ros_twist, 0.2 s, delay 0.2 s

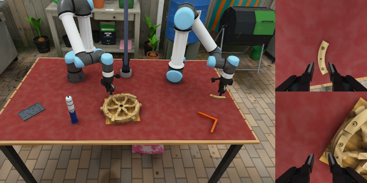R 305 -119 68, 1 -1 -100, 78 62 0, 37. L 297 727 63, 0 0 -100, -98 21 0, 37. Camera 1388 25 1001, -76 5 -65, 3 100 4

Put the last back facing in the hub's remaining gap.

right_twist: {linear: {x: 0.000, y: 0.000, z: 0.000}, angular: {x: 0.00, y: 0.00, z: 0.00}}
right_gripper: {position: 0.037}
left_twist: {linear: {x: -0.003, y: 0.000, z: -0.068}, angular: {x: 0.00, y: 0.00, z: 0.00}}
left_gripper: {position: 0.037}
